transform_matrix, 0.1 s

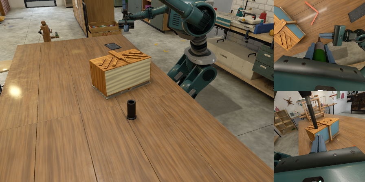R 430 -71 1001, 9 99 -14, 100 -9 0, 2. L 432 -60 1150, 0 0 -100, -34 -94 0, 31. Base. Camera 505 1301 1373, -9 -84 -53, -99 11 0
right matrix: 0.017 0.996 0.092 0.430 0.137 -0.094 0.986 -0.071 0.990 -0.004 -0.138 1.001; gripper: 0.002
left matrix: 0.941 -0.340 0.005 0.432 -0.340 -0.941 -0.001 -0.060 0.005 -0.001 -1.000 1.150; gripper: 0.031
base: 0.000 0.000 0.000

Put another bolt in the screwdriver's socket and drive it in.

right gripper: 0.000
left matrix: 0.941 -0.339 0.003 0.430 -0.339 -0.941 0.002 -0.061 0.002 -0.003 -1.000 1.138; gripper: 0.001
